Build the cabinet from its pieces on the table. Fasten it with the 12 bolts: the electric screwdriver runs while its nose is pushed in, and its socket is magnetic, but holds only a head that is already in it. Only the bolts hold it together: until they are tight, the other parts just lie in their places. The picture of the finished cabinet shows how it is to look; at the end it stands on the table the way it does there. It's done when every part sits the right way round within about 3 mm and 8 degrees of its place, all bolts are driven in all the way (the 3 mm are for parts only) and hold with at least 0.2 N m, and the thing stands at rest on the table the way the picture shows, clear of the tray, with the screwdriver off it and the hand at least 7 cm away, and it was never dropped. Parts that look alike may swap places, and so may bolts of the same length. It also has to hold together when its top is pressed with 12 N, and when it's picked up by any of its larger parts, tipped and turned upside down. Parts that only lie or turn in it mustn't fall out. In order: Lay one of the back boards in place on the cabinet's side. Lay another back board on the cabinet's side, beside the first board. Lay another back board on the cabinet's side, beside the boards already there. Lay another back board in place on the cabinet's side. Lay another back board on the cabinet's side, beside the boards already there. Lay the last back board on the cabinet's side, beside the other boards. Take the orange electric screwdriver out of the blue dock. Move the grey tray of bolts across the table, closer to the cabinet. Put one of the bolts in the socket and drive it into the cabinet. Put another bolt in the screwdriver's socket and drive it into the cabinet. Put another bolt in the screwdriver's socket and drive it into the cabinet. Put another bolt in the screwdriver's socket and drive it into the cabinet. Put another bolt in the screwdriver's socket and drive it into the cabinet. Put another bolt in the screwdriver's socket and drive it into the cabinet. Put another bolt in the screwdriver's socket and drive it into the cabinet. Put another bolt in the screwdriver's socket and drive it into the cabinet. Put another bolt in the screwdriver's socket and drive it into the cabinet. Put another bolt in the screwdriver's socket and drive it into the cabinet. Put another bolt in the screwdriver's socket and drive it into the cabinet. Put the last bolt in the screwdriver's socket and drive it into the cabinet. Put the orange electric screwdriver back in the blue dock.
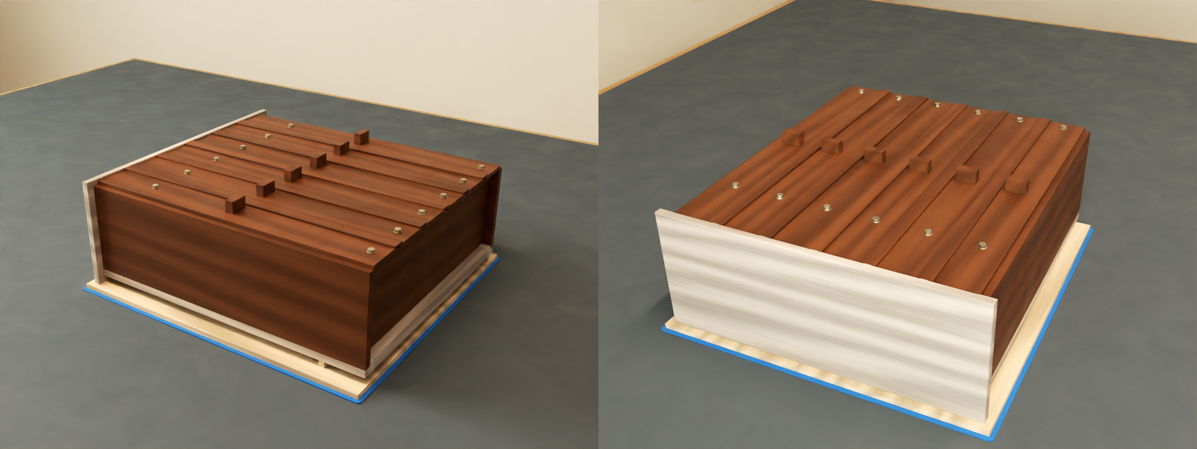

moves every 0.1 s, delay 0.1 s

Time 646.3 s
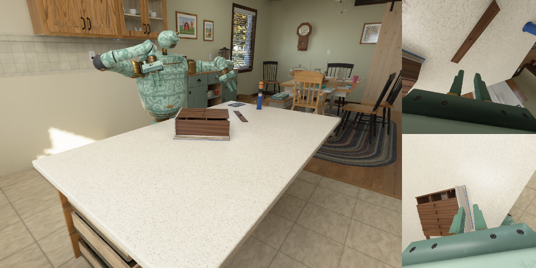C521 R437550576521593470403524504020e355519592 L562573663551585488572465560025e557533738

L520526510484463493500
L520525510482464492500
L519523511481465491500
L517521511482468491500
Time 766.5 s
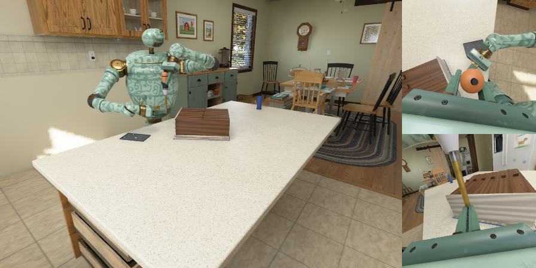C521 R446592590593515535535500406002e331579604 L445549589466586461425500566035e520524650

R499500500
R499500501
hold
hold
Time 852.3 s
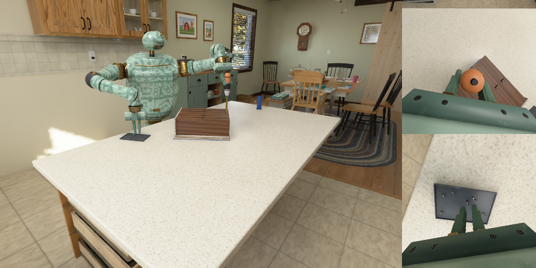C521 R407615556500600500599500513014e343543585 L540549586528586457415501447035e538519679

hold
L500499501
L500499502
L500499503
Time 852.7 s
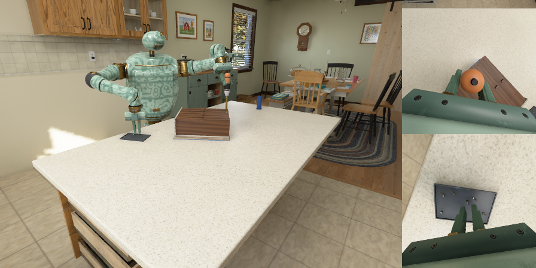C521 R407615556500600500599500513014e343543585 L540549586528585456415501447035e538519679

L500499504
L500500504
hold
hold
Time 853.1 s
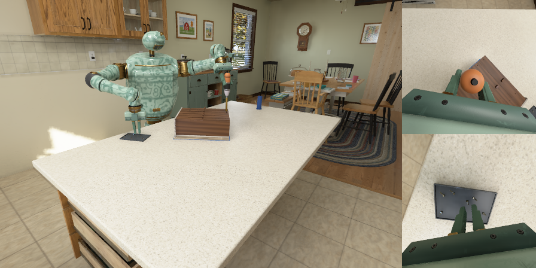C521 R407615556500600500599500513014e343543585 L540549587528585455415500447035e539520680

L501499500
L501500500
L501500500
L500500500
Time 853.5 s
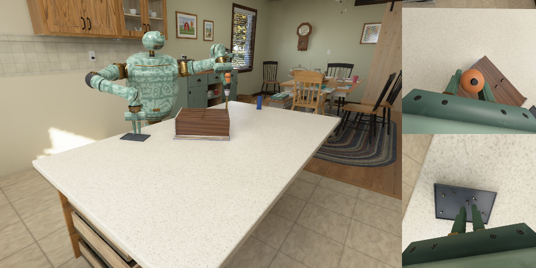C521 R407615556500600500599500513014e343543585 L540549587528585456415500447035e539520680

hold
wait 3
L500498500
L500496500
L500494500
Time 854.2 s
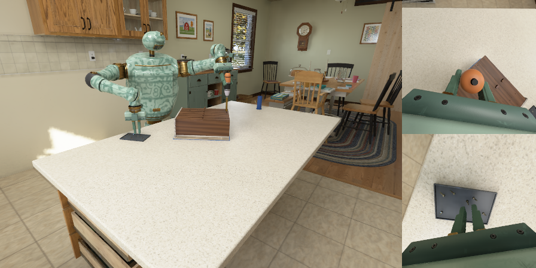C521 R407615556500600500599500513014e343543585 L540549586528586456415501447035e539519680

L498492501
L496494501500500498500
L494497500499500496500
L493499500499500495500
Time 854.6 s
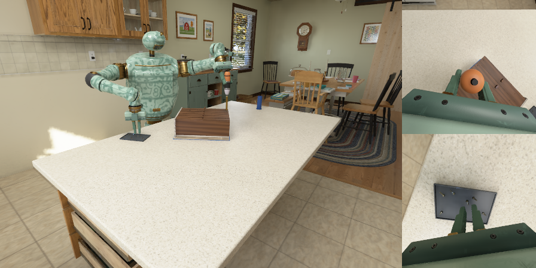C521 R407615556500600500599500513014e343543585 L539548586531584456415503447035e538519679

L492498501500500496500
L492498500500500496500
L492498500500500495500
L493499500499500495500
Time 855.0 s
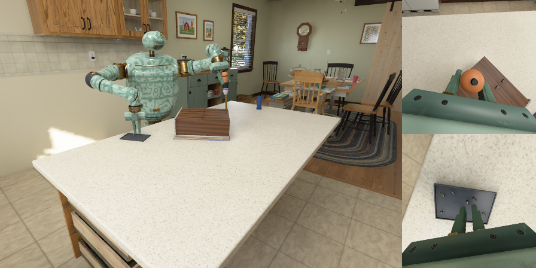C521 R407615556500600500599500513014e343543585 L536548586536582456416509447035e538518678

L494499501499500496500
L495499501
hold
hold
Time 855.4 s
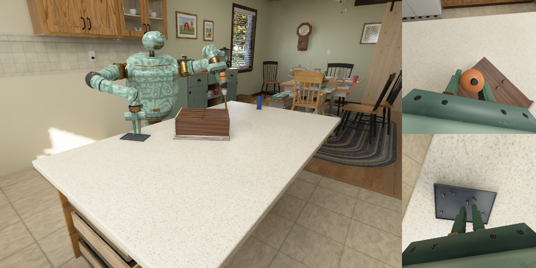C521 R407615556500600500599500513014e343543585 L534548586539580455416511447035e537517677

hold
L499498501500500499500
hold
hold
L500498501
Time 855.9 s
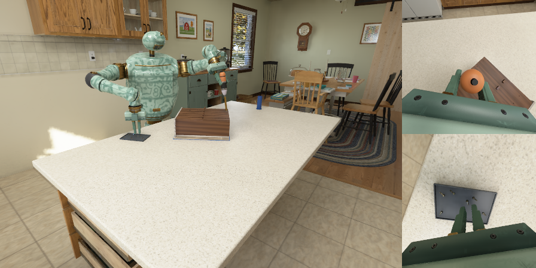C521 R407615556500600500599500513014e343543585 L534548586540580455416512447035e537517677

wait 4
L500498502
L500499504
L500500504
L500502502
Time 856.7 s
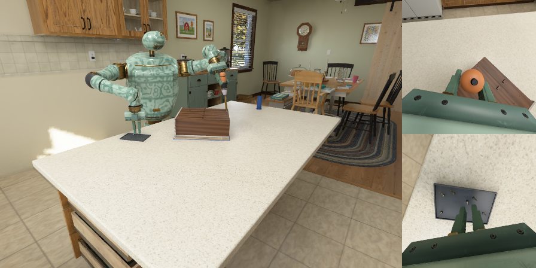C521 R407615556500600500599500513014e343543585 L534548586540580455416512447035e538518678

L499503501
L499502501
L499501501
L498500501
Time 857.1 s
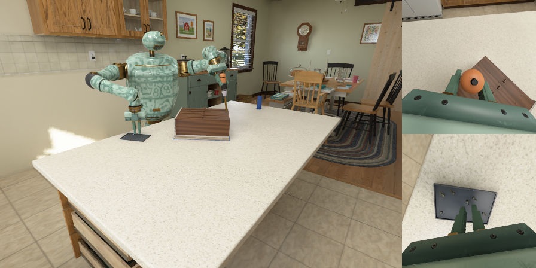C521 R407615556500600500599500513014e343543585 L534550587540580455416512447035e538518678

hold
L498500501
L499500501500500502500
L501500502500500504500
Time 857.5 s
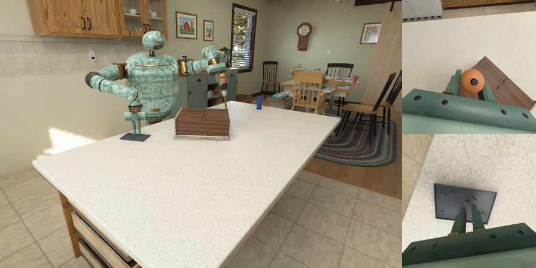C521 R407615556500600500599500513014e343543585 L534550587540580455416513447035e538518678

L505500500500500505500
L507500498501500506500
L508500498501500506500
L509501501500500506500
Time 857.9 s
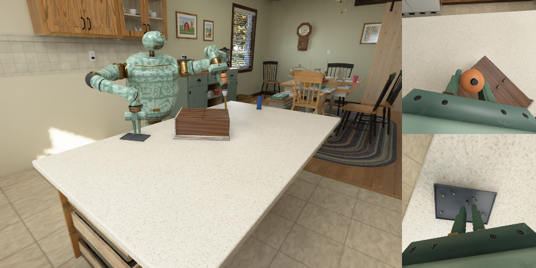C521 R407615556500600500599500513014e343543585 L536550586535583456416507447035e538519678

L509500501499500506500
L508500500500500505500
L505500499
hold
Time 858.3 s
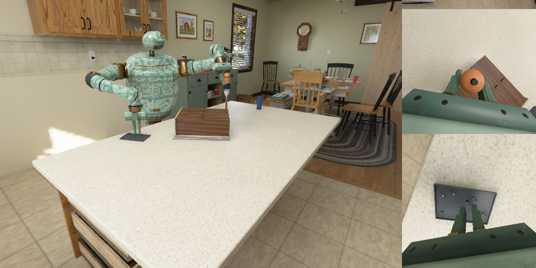C521 R407615556500600500599500513014e343543585 L540549586528586456415501447035e539520679

hold
L501500501
hold
L501500500
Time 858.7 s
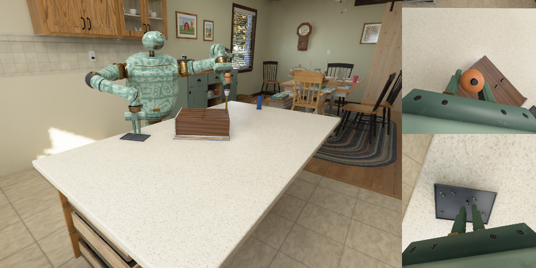C521 R407615556500600500599500513014e343543585 L540549586528586456415500447035e539520679

hold
hold
L501499500
L501497500
L500495500
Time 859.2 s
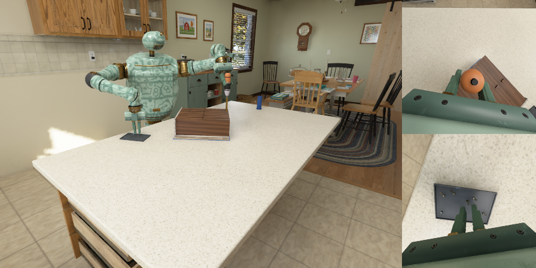C521 R407615556500600500599500513014e343543585 L540549586528586457415501447035e539520679

L498493501
L496492501499500499500
L495495501499500497500
L493498500499500496500
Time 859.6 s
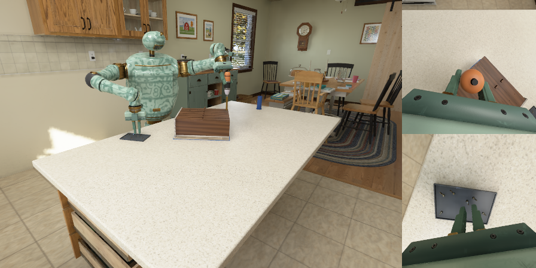C521 R407615556500600500599500513014e343543585 L539548586530585456415503447035e538519679

L492499500500500496500
L492498501500500495500
L493498501500500495500
L493498501499500496500
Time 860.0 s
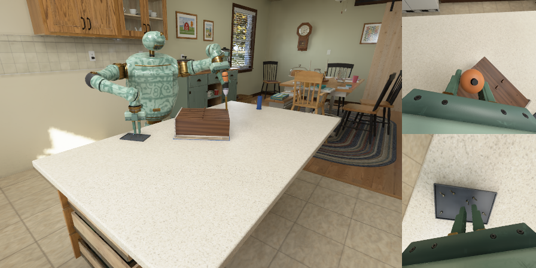C521 R407615556500600500599500513014e343543585 L536548586536582456416508447035e538518678

L494498501499500496500
L495498501500500497500
L497498501
hold
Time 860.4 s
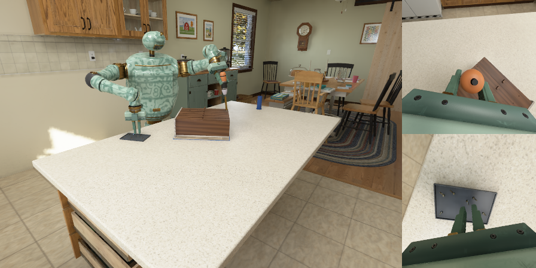C521 R407615556500600500599500513014e343543585 L534548586539581455416511447035e537518677

hold
hold
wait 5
L499499501
hold
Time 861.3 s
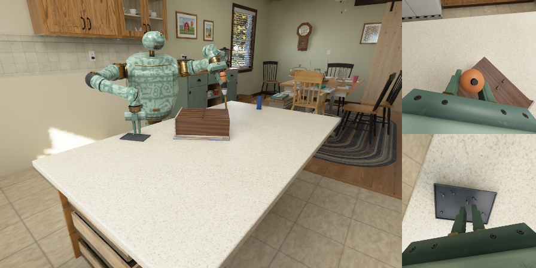C521 R407615556500600500599500513014e343543585 L534548586539581455416511447035e537518677

L499500502500500499500
L499501502
L499502501
L499503501
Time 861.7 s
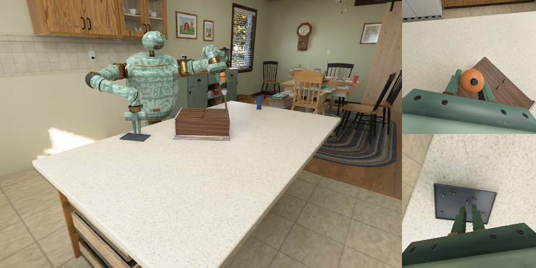C521 R407615556500600500599500513014e343543585 L534549586540580455416512447035e537518678

L499503501
L499501501
L499500501
L498499501
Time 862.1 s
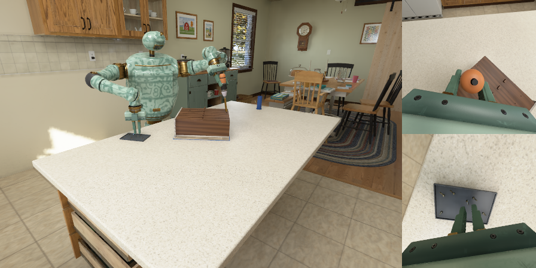C521 R407615556500600500599500513014e343543585 L534550586540580456416512447035e538519678

L498499501
L500499502500501502500
L502500502500501503500
L505500501500500505500
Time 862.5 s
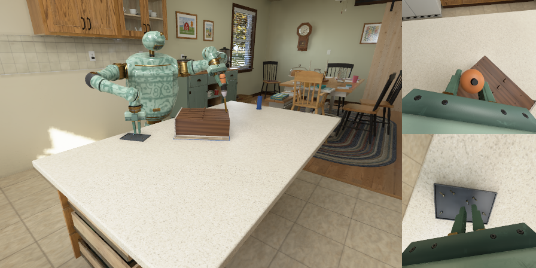C521 R407615556500600500599500513014e343543585 L535551586538581455415511448035e538519678

L507500499500499506500
L508499500500500506500
L508500502500500506500
L508500502500500506500
